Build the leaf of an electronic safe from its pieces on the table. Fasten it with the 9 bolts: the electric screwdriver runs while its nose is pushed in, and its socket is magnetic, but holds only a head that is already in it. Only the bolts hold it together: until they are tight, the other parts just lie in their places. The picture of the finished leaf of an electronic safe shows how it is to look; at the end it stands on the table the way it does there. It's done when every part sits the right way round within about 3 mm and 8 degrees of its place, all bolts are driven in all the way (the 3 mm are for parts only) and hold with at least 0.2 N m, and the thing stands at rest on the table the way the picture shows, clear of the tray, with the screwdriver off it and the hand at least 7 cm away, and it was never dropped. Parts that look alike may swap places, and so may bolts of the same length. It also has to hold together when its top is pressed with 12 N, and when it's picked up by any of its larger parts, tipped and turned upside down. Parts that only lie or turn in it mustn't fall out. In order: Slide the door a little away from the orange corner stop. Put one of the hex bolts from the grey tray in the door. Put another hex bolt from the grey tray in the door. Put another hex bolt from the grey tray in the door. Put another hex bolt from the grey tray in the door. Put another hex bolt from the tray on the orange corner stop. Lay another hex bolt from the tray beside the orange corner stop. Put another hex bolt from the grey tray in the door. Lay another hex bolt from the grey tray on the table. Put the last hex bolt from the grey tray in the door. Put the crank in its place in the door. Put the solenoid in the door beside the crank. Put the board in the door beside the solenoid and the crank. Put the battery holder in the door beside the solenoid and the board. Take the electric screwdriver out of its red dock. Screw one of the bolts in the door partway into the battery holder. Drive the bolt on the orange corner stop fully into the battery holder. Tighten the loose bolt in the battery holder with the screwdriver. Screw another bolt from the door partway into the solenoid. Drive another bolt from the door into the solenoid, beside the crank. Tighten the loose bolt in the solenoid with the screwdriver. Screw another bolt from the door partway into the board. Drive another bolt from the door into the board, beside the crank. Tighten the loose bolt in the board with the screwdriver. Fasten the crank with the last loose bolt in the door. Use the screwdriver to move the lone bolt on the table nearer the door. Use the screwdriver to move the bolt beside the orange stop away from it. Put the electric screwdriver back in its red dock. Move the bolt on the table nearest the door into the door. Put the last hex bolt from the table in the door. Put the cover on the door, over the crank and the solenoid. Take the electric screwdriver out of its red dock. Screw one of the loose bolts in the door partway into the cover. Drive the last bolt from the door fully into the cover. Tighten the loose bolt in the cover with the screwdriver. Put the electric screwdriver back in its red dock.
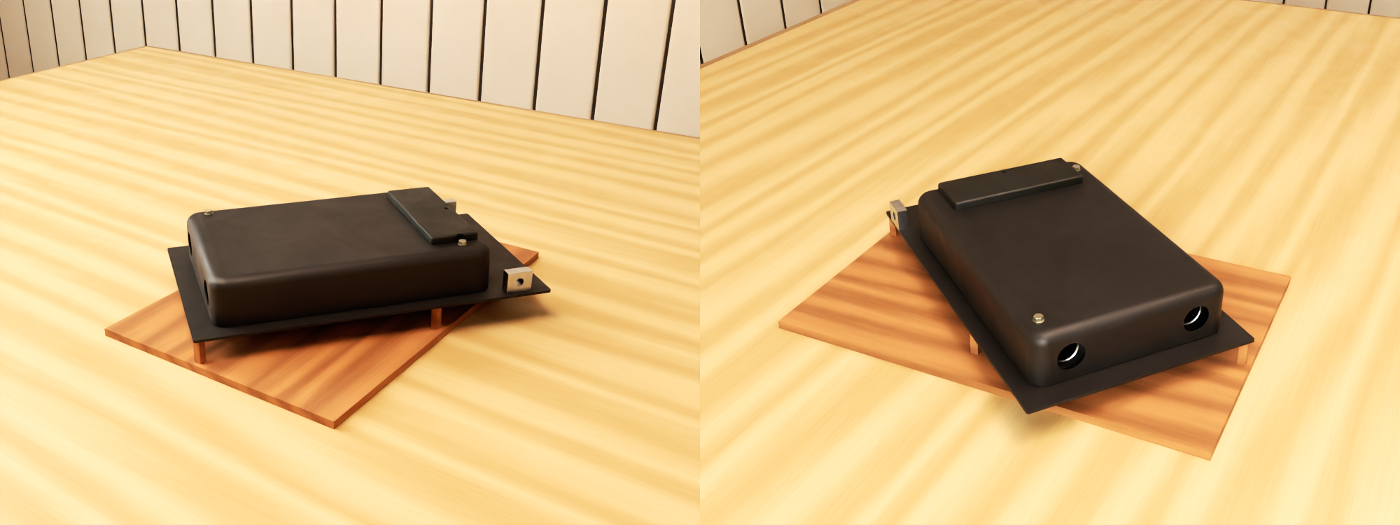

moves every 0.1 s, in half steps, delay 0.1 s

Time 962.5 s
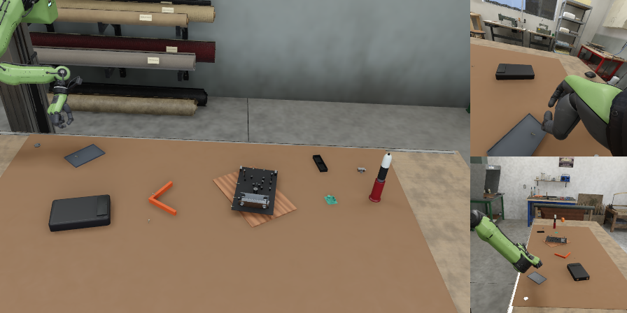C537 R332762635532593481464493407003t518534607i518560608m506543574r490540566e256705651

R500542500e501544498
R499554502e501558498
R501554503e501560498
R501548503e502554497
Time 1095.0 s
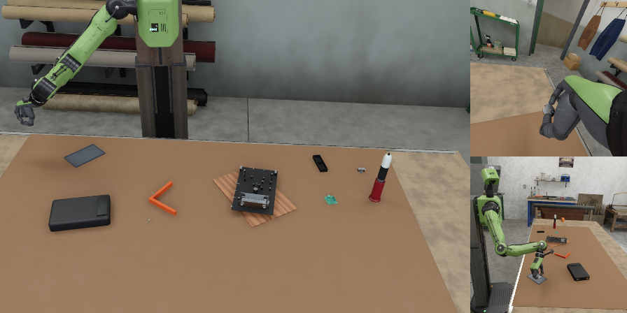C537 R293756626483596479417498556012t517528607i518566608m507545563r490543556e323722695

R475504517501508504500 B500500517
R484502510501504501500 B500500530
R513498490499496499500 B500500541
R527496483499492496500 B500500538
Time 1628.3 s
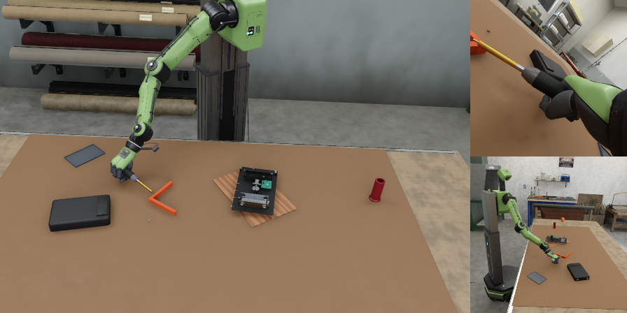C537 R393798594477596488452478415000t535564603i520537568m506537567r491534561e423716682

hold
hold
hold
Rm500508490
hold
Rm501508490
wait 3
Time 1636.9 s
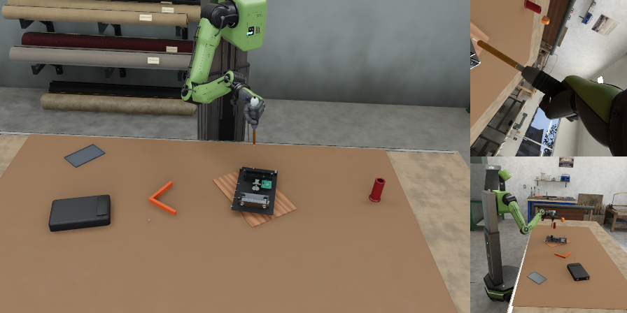C537 R523712585478517404597499477000t535564603i520537568m506537567r490534561e463738677

R516588497494490505500
R504594504500492500500i500507490
R497586510502494500500
R495574514502496500500
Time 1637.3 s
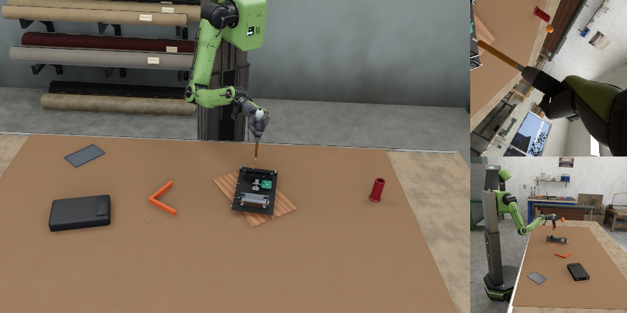C537 R527728583486510401599502486000t535564603i520537568m506537567r490534561e464743686

R493558513502498500500
R493548513504498498500
R493530509i501507490
R497512506502500500500
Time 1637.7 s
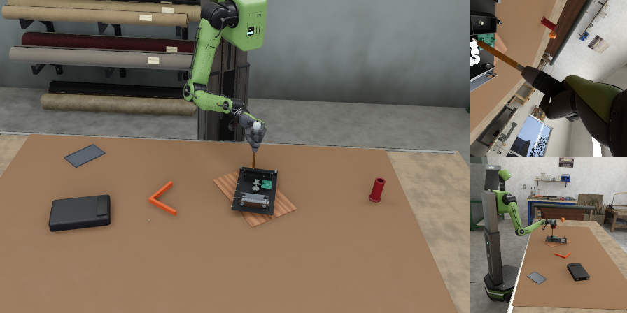C537 R526738585488510401599502488000t535564603i519537568m506537567r490534561e462743690

Rm499508490
hold
R500498504502500500500
Ri502507490
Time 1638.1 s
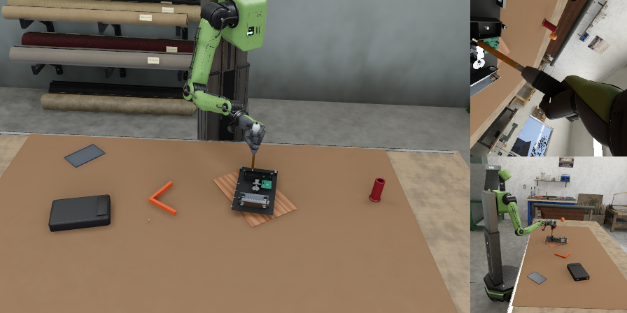C537 R526740585488511401599503489000t535564603i520537568m505537567r490534561e462744691

Rm500508490
hold
hold
hold
Rm501508490
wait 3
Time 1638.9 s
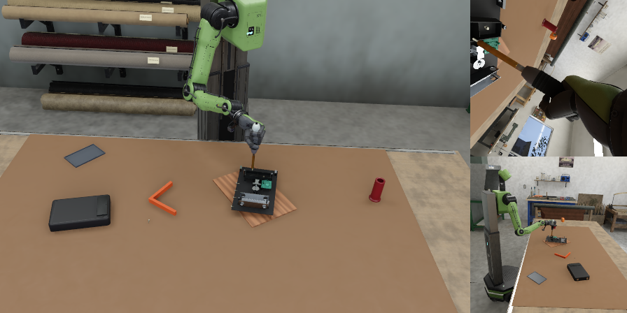C537 R526740585488511401599503488000t535564603i520537568m506537567r490534561e462744691

hold
hold
Ri501507490
hold
hold
Rm500508490
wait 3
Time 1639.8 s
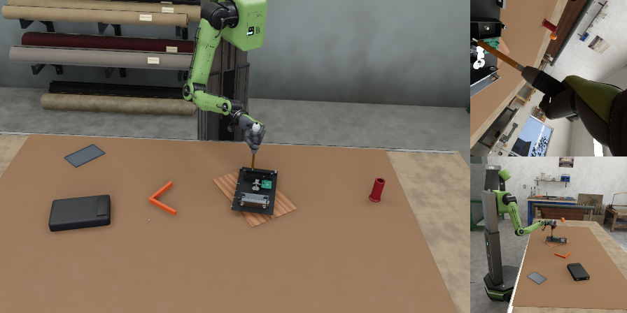C537 R526740585488511401599503488000t535564603i520537568m506537567r490534561e462744691

hold
hold
Ri500507489
Rm499508490
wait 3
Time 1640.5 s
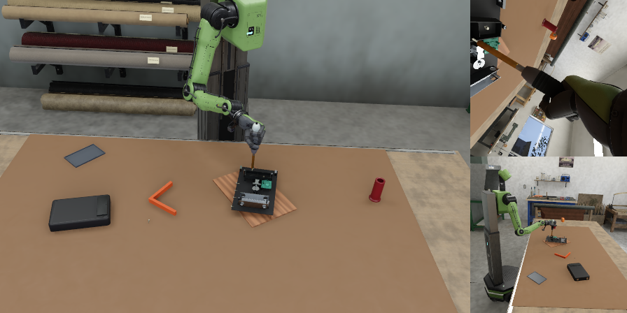C537 R526740585488511401599503488000t535564603i519537568m505537567r490534561e462744691

Ri501507490
Rm500508490
hold
Rm501508490
Ri502507490
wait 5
Rr500510493
hold
hold
hold
hold
Ri501507489r499510493
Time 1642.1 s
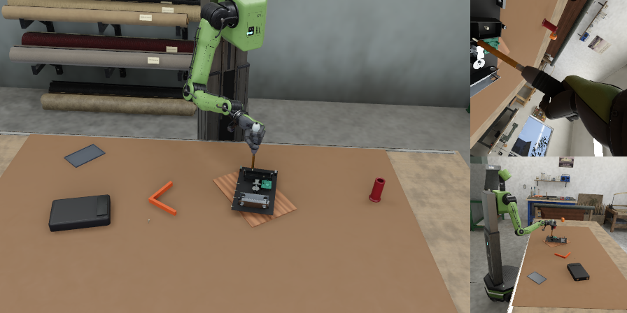C537 R526740585488511401599503488000t535564603i520537568m506537567r491534561e462744691

hold
hold
Rm499508489
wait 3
Ri500507490r498509493
hold
Rm500508490
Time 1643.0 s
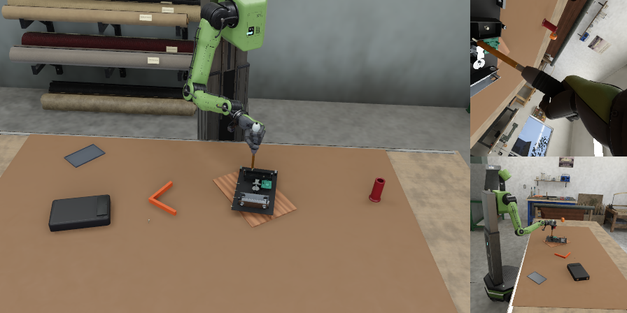C537 R526740585488511401599503488000t535564603i519537568m505537567r490534561e462744691

hold
hold
Ri501507490
Rm501508490r500510493
hold
Ri502507490
hold
hold
Rr499509492
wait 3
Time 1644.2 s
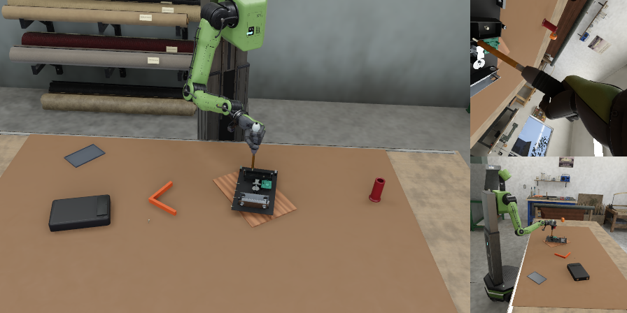C537 R526740585488511401599503488000t535564603i520537568m506537567r491534561e462744691

hold
hold
hold
Rm500509490
Rr499510493
hold
Ri501507489
hold
hold
hold
Rm499509490
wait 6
Ri500507490m500509490
hold
hold
Rm501508490
Ri501507490
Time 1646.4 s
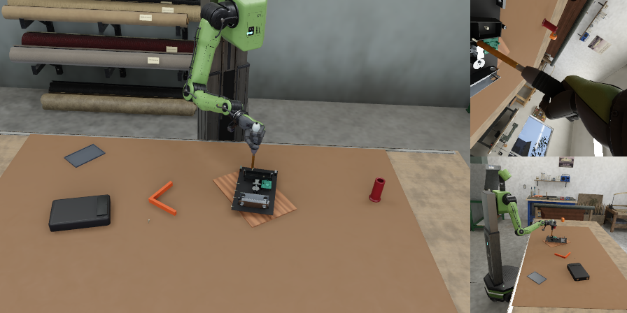C537 R526740585488511401599503488000t535564603i519537568m505537567r490534561e462744691

hold
hold
hold
hold
Ri502507490
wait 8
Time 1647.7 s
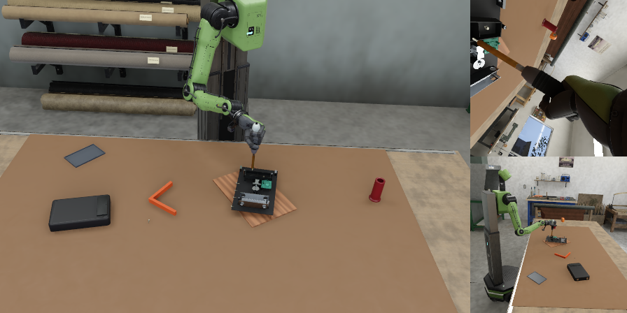C537 R526740585488511401599503488000t535564603i520537568m506537567r491534561e462744691

Rm500508490
Ri501507490
hold
hold
hold
hold
Rm499508490
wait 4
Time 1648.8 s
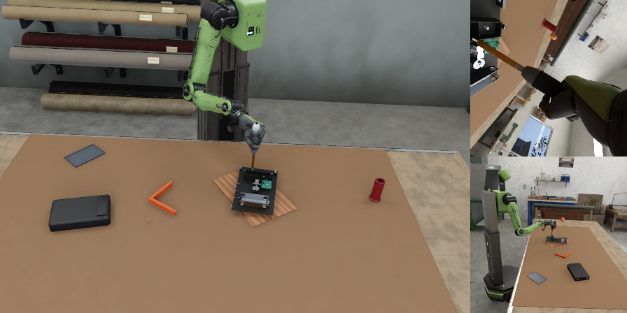C537 R526740585488511401599503488000t535564603i520537568m505537567r490534561e462744691

hold
Ri500507489m500508490
hold
hold
Rm501508490
hold
Ri501507490
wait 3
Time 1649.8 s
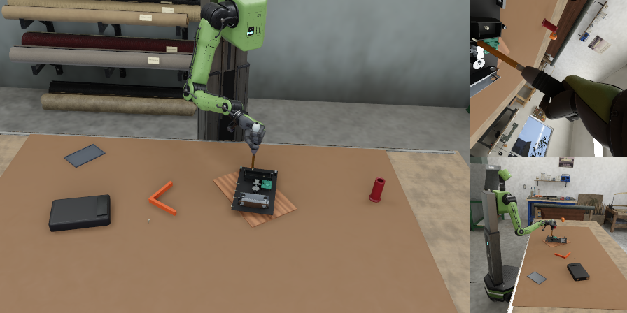C537 R526740585488511401599503488000t535564603i520537568m506537567r490534561e462744691

Ri502507489
hold
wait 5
Rm500508490
Ri501507490
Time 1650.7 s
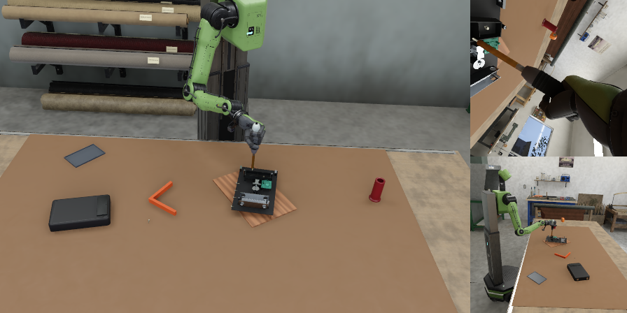C537 R526740585488511401599503488000t535564603i520537568m506537567r491534561e462744691

hold
hold
hold
Rm499508490
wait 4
Rm500508490
hold
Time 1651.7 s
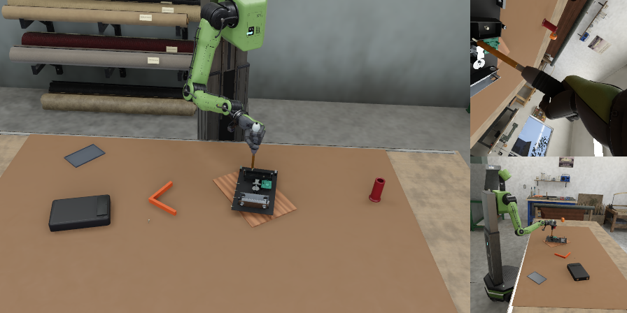C537 R526740585488511401599503488000t535564603i520537568m505537567r490534561e462744691

hold
hold
Rm501508490
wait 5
Ri500507490
hold
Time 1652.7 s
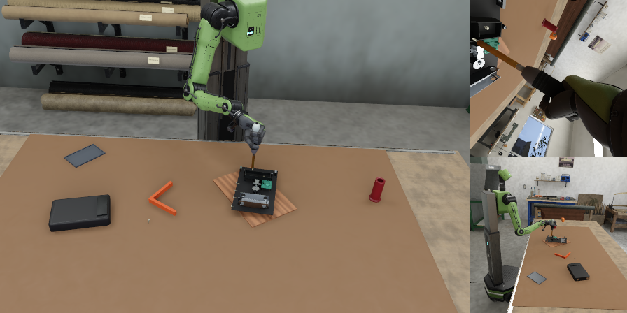C537 R526740585488511401599503488000t535564603i520537568m506537567r491534561e462744691

hold
Rm500508490
Ri501507490
hold
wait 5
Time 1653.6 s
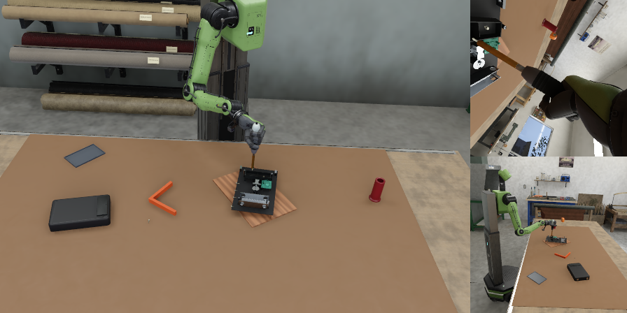C537 R526740585488511401599503488000t535564603i520537568m506537567r490534561e462744691

Ri502507490
hold
hold
Rm499508490
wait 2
Rr500509492
hold
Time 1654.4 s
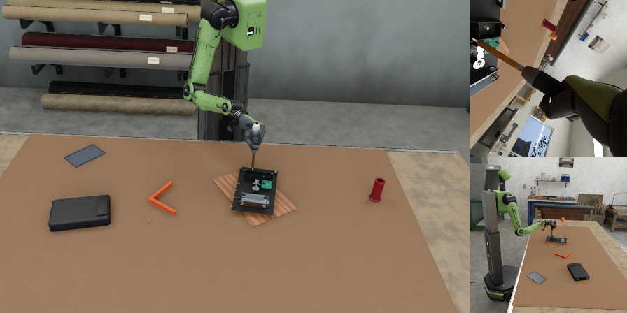C537 R526740585488511401599503488000t535564603i520537568m505537567r491534561e462744691

Rm500508490
Ri501507490
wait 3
Rm501508490r499510493
hold
hold
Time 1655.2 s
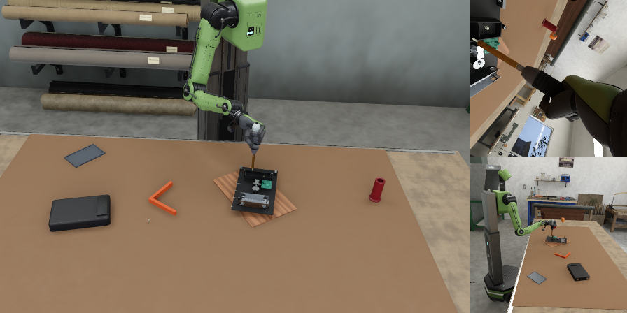C537 R526740585488511401599503488000t535564603i520537568m506537567r491534561e462744691

hold
hold
hold
hold
Rm500508490
hold
Ri500507490
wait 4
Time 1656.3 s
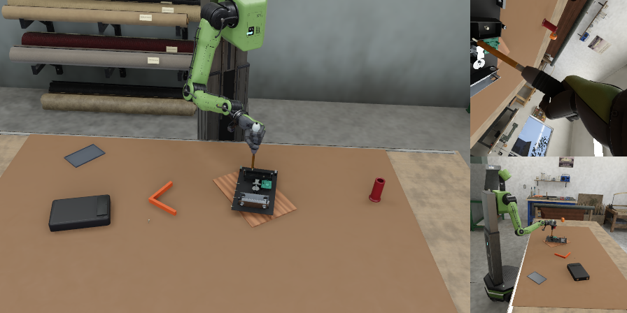C537 R526740585488511401599503488000t535564603i519537568m506537567r490534561e462744691

Rr498509493
Ri501507489m499508490
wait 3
Ri502507490r500510493
Rm501508490
hold
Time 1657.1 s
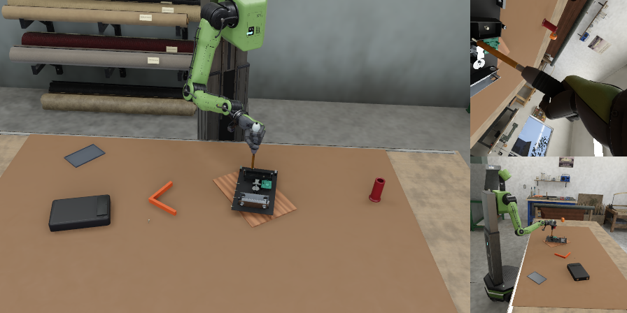C537 R526740585488511401599503488000t535564603i520537568m505537567r490534561e462744691

R502508504
R501516506500498500500
R501520508
R501516508
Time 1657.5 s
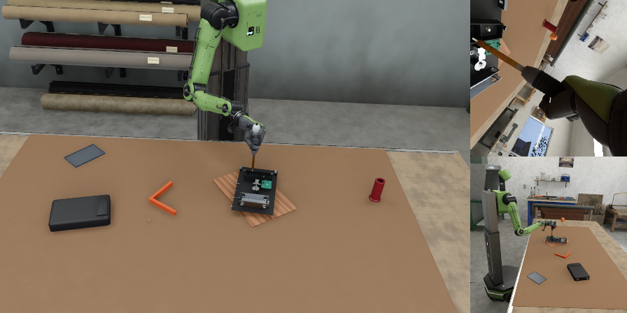C537 R526742585489511401599503489000t535564603i520537568m506537567r491534561e462744692

R501512506
R502510504
R502508502
R502508502
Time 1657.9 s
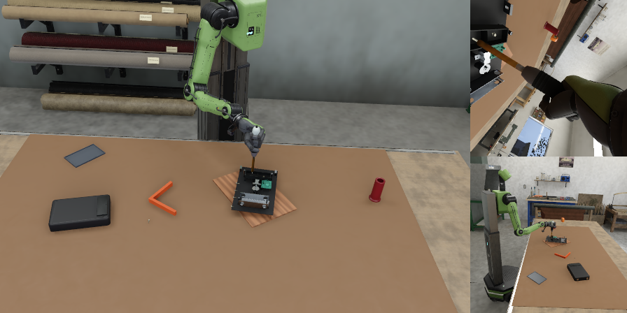C537 R527745586489511401599503489000t535564603i520537568m506537567r491534561e463745693

hold
Ri501507490
hold
Rr499509492
hold
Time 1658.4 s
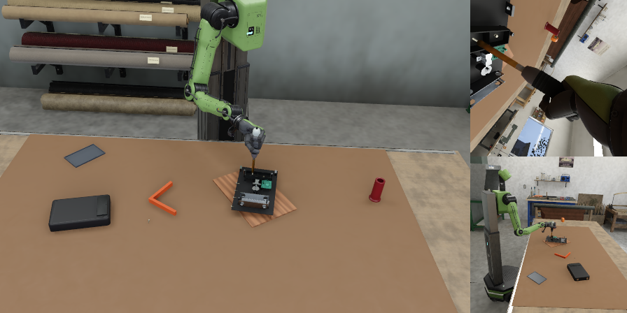C537 R527746586489511401599503490000t535564603i520537568m506537567r491534561e463745693

Rm499508490
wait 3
R500500502500500500500m500508490
hold
hold
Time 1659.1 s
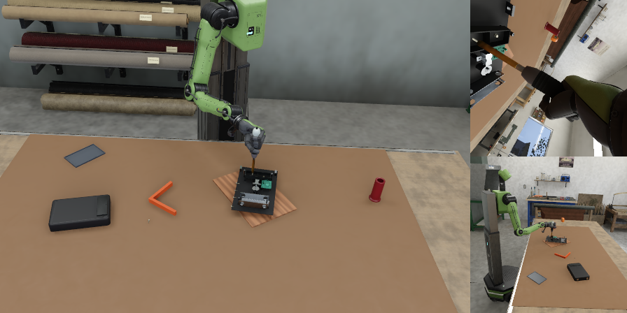C537 R527746586489510401599503490000t535564603i520537568m505537567r490534561e463745693

Rr499510493
hold
Rm501508490
hold
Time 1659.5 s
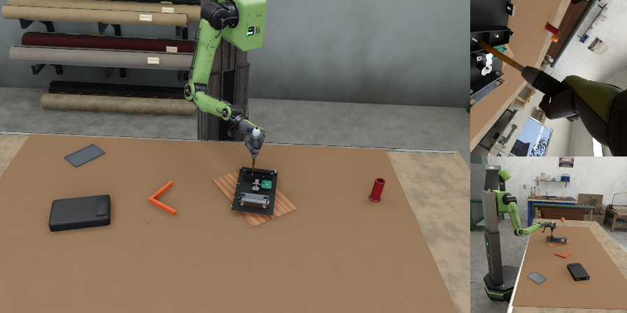C537 R527746586489510401599503490000t535564603i520537568m506537567r490534561e463745693

Ri500507490
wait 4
Ri501507489
hold
Rm500508490
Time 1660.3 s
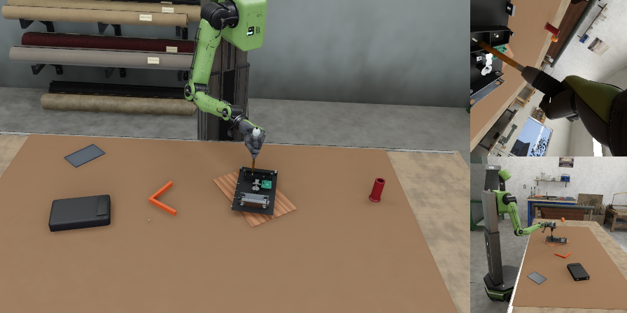C537 R527746586489510401599503490000t535564603i520537568m506537567r490534561e463745693

hold
hold
Ri502507490
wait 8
Ri501507490m499508490
hold
hold
Rr500510493
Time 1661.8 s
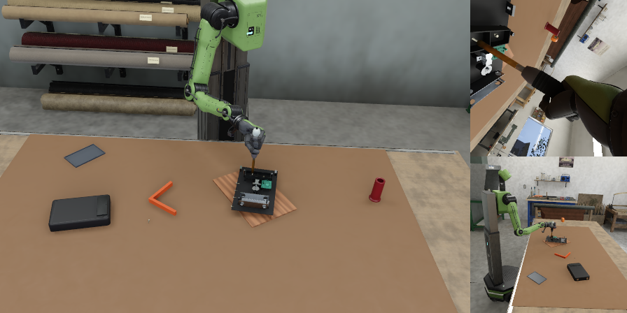C537 R527746586489510401599503490000t535564603i520537568m505537567r490534561e463745693

hold
Rm500508490
hold
hold
hold
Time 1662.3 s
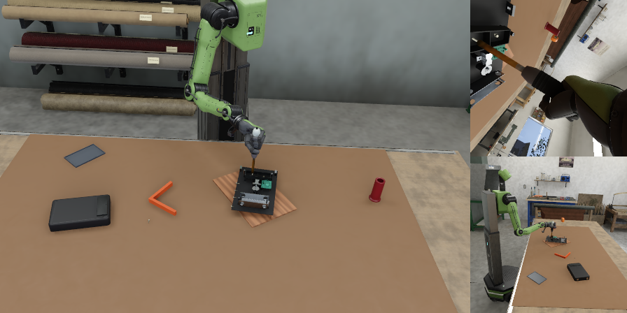C537 R527746586489510401599503490000t535564603i520537568m505537567r491534561e463745693

Rm501508489
Rr499509492
hold
hold
hold
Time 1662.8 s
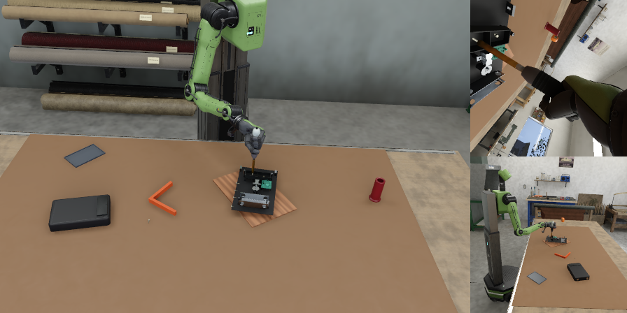C537 R527746586489510401599503490000t535564603i520537568m506537567r491534561e463745693

hold
hold
Rm500509490
Ri500507490
Rr499510493
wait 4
Ri501507490
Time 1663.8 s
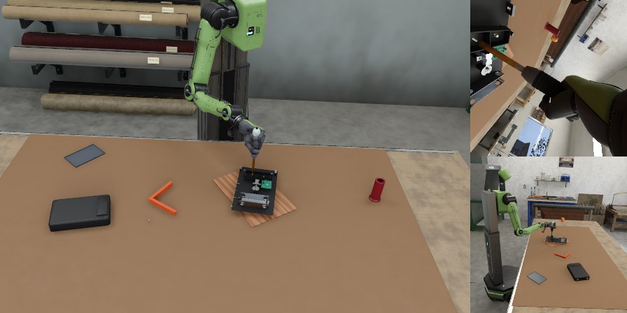C537 R527746586489510401599503490000t535564603i519537568m506537567r491534561e463745693

hold
hold
hold
Ri502507490m499508490
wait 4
Rr498510493
Rm500509490
hold
hold
Rm501508490
Ri501507489r500510493
hold
hold
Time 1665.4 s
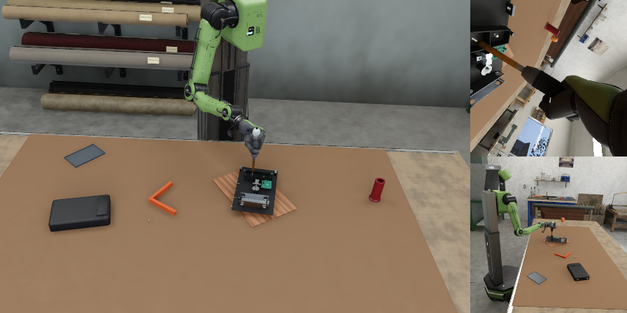C537 R527746586489510401599503490000t535564603i520537568m506537567r491534562e463745693

hold
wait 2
Rr499509492
hold
hold
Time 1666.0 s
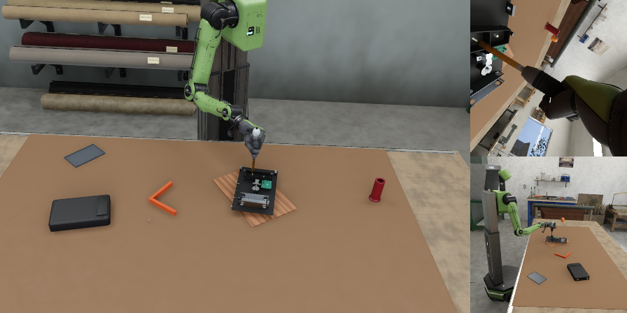C537 R527746586489510401599503490000t535564603i520537568m506537567r491534561e463745693

hold
hold
Rm500508490
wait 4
Rr499510493
Ri500507490
Rm499508490
hold
hold
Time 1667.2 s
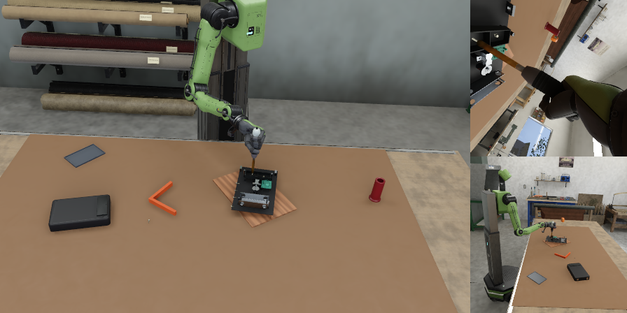C537 R527746586489510401599503490000t535564603i519537568m505537567r490534561e463745693

Ri501507490
hold
Rm500508490
hold
Rm501508490
Ri502507490
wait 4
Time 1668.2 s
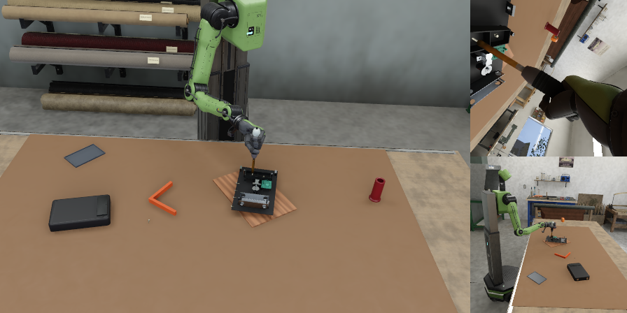C537 R527746586489510401599503490000t535564603i520537568m506537567r490534561e463745693

hold
hold
hold
hold
hold
Ri501507490
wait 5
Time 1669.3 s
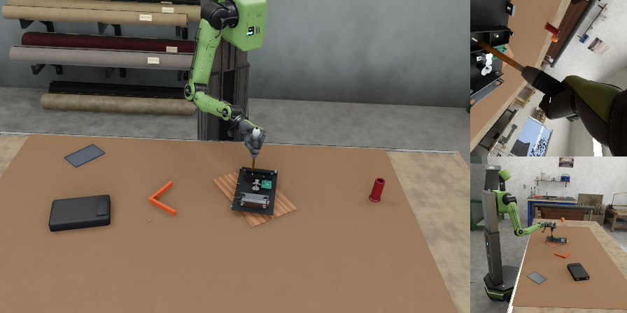C537 R527746586489510401599503490000t535564603i520537568m506537567r490534561e463745693

Rm500508490
hold
hold
hold
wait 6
